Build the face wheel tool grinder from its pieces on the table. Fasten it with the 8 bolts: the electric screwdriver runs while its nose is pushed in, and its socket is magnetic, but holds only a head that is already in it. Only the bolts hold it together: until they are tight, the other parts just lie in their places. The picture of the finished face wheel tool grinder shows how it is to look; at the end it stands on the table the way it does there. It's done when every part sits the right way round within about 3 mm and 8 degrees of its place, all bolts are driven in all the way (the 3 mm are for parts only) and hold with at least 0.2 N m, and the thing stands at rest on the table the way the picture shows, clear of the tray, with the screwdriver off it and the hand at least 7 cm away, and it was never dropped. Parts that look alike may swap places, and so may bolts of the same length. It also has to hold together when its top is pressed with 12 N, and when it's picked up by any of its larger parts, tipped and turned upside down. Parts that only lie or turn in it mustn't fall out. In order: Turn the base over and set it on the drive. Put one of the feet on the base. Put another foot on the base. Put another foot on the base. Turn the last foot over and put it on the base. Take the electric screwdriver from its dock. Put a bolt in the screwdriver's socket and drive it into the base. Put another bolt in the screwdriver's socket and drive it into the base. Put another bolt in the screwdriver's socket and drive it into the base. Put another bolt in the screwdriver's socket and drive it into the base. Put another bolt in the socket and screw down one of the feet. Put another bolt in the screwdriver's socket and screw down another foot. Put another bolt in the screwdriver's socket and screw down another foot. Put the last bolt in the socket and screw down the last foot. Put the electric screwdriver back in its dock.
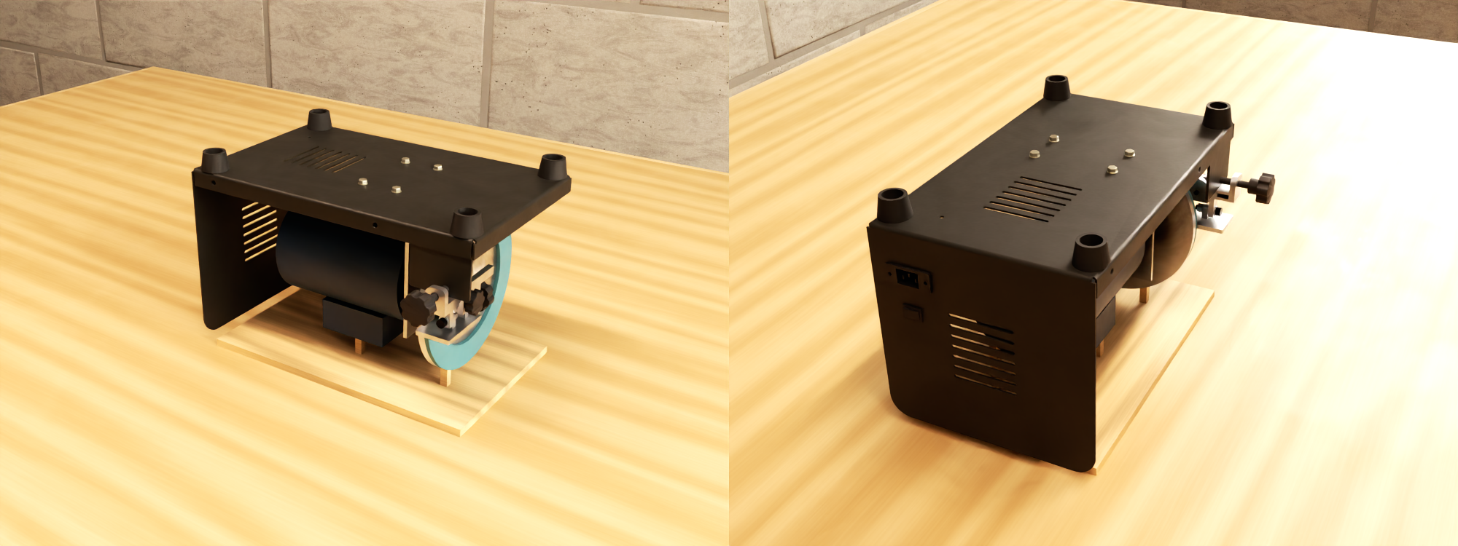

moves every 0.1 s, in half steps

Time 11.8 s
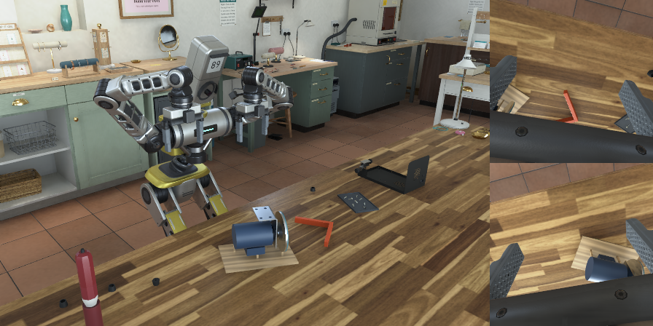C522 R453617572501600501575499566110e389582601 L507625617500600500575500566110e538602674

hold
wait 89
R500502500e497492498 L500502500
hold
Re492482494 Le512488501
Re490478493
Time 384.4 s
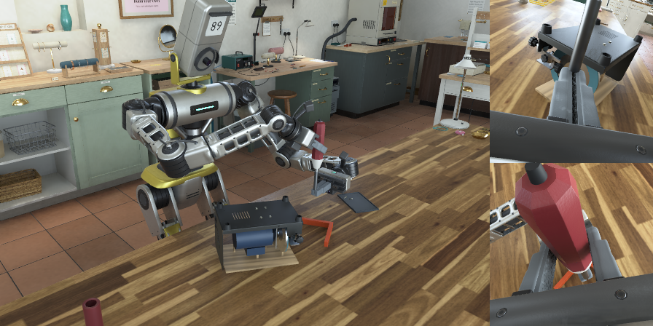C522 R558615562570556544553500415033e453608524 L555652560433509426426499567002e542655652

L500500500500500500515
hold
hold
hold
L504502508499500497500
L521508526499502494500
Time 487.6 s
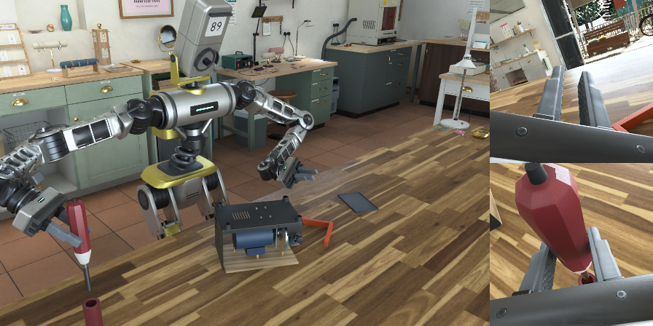C522 R414626451582556489486500401033e366601530 L562651596573478436454553429017e559630683

hold
hold
hold
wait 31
R499506502
R499518502
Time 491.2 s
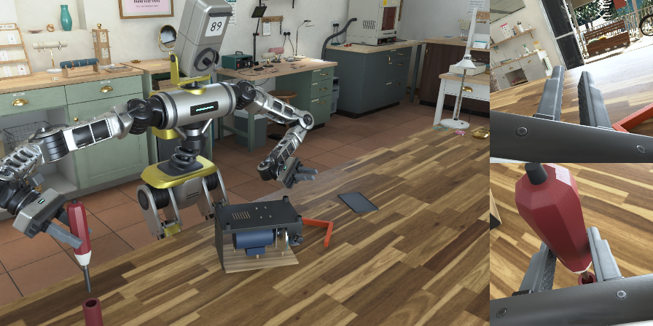C522 R414627451582556489487500401033e366601530 L562652596573478436454553429017e559630683

R498534503
R499546502
R499558502
R501566503e504508498
R501568503
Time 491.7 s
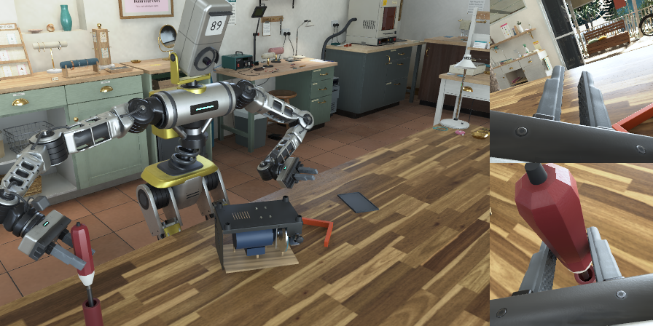C522 R414642452582556489487500401033e366603530 L562651596573478436454553429017e559630683

R499564502
R500558500
R498546499
R500534500
R500524500
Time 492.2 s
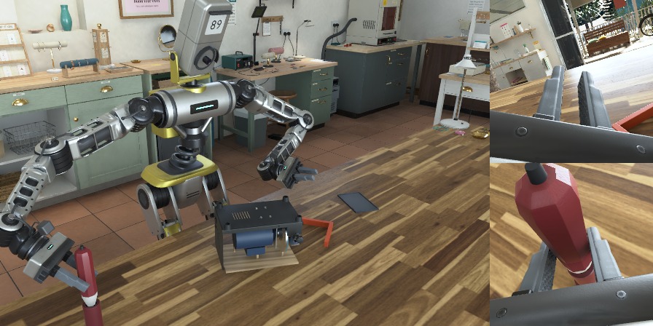C522 R414655451582556489486500401033e369608529 L562652596573478436454553429017e559630683

hold
R499502502
hold
hold
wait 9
R500498500502500501529
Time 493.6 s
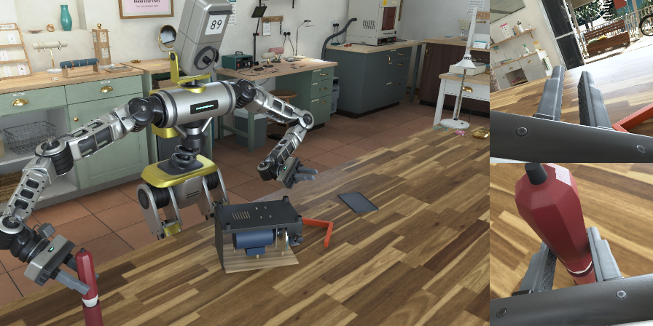C522 R413656451582556488486500401033e369609529 L562652596573478436454553429017e559630683

hold
hold
R499504502500500500500
R491496503
R472480505
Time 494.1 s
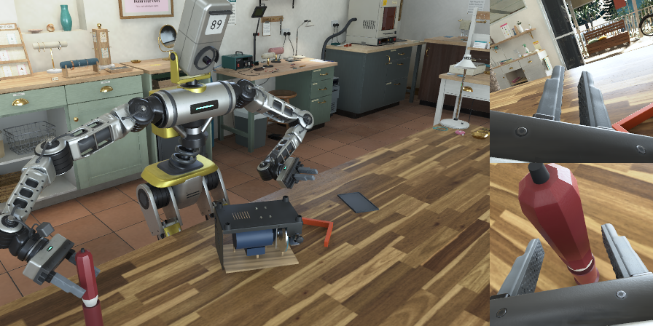C522 R412655452582556489486500401062e369609529 L562652596573478436454553429017e559630683

R455466506
R442460507
R439460507
R441460508
R454468507
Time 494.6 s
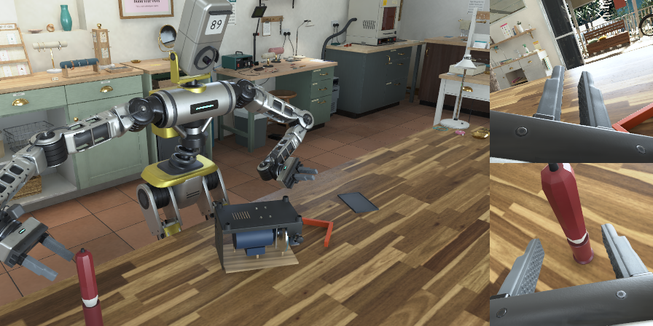C522 R397645454582556488486500401062e365603531 L562652596573478436454553429017e559630683

R472480505
R487492501
hold
R500500500
hold
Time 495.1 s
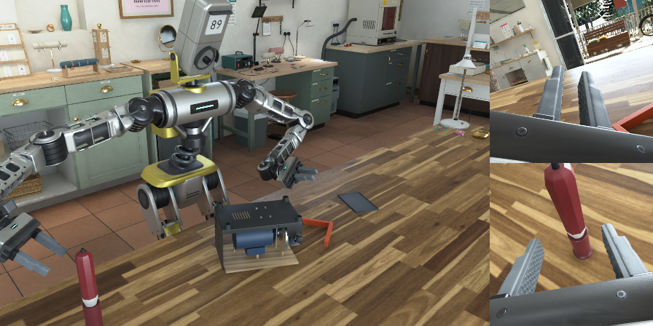C522 R395643454582556489486500401062e365603531 L562652596573478436454553429017e559630683

hold
hold
hold
hold
hold
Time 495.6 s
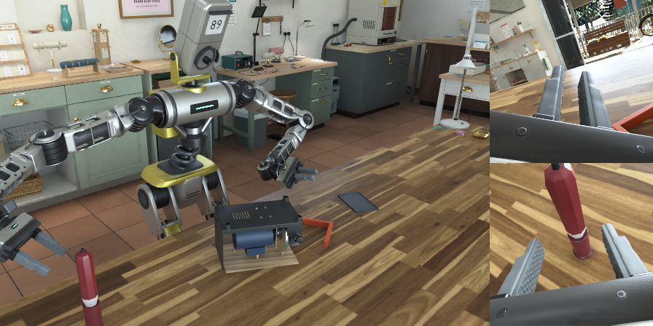C522 R395643454582556489486500401062e365603531 L562652596573478436454553429017e559630683

done
